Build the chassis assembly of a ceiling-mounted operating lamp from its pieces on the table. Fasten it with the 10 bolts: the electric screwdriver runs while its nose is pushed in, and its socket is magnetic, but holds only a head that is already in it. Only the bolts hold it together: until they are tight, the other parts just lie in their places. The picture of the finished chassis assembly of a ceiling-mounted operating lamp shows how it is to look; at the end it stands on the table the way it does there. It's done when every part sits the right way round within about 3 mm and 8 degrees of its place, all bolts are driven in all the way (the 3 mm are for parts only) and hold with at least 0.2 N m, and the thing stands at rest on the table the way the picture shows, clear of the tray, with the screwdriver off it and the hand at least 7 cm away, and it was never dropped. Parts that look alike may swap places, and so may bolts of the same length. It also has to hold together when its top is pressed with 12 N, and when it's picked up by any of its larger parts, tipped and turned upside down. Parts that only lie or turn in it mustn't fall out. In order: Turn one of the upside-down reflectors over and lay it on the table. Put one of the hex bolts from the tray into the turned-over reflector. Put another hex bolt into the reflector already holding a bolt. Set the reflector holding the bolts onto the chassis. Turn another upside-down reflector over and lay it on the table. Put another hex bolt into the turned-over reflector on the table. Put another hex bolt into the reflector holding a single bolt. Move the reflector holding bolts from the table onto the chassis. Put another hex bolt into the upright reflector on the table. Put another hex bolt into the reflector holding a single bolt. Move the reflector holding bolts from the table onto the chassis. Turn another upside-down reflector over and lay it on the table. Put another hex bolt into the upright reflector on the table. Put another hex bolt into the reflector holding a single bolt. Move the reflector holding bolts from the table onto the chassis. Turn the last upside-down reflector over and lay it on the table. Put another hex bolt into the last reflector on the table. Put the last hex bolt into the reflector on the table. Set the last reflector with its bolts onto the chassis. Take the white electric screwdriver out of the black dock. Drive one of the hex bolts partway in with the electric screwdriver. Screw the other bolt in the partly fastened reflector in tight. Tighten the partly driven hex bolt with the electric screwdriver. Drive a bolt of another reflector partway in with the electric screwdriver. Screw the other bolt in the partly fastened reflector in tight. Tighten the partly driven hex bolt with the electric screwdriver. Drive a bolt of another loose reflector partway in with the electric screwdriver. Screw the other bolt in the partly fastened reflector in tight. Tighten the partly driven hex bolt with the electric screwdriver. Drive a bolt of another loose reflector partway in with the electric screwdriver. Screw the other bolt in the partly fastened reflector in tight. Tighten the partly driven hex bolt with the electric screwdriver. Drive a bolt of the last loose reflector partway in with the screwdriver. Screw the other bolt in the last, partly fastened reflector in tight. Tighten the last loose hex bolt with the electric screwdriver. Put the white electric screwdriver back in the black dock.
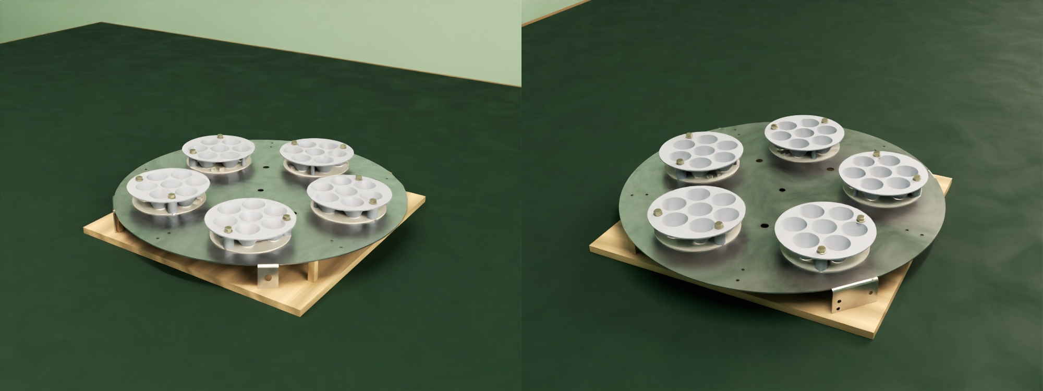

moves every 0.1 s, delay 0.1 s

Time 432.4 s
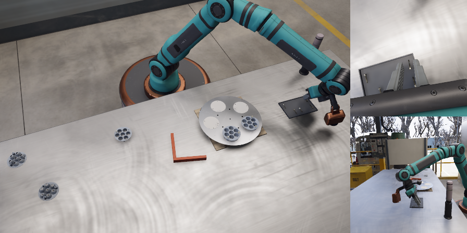C551 R656753486488588547597500525022

R499500500
hold
hold
R499499501
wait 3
